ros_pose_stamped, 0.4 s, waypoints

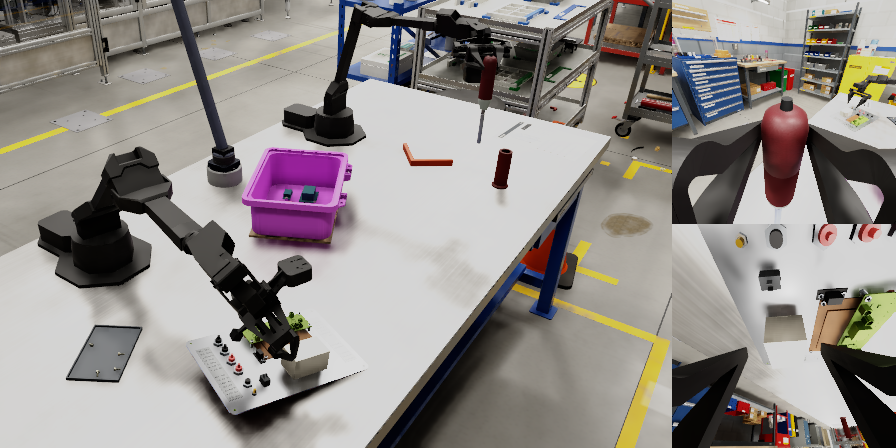R 630 -531 93, 18 42 -89, -92 40 0, 66. L 616 325 376, 60 -77 -21, -79 -61 -1, 35. Camera 1162 -1195 852, -47 72 -52, 83 56 3
right_pose: {position: {x: 0.6298, y: -0.5313, z: 0.0935}, orientation: {x: -0.533, y: 0.813, z: 0.130, w: 0.195}}
right_gripper: {position: 0.0660}
left_pose: {position: {x: 0.6159, y: 0.3246, z: 0.3756}, orientation: {x: 0.698, y: -0.346, z: 0.565, w: 0.272}}
left_gripper: {position: 0.0348}

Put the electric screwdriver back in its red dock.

right_pose: {position: {x: 0.6297, y: -0.5312, z: 0.0934}, orientation: {x: -0.532, y: 0.813, z: 0.130, w: 0.195}}
left_pose: {position: {x: 0.6617, y: 0.4566, z: 0.3438}, orientation: {x: 0.735, y: -0.277, z: 0.579, w: 0.218}}
left_gripper: {position: 0.0248}
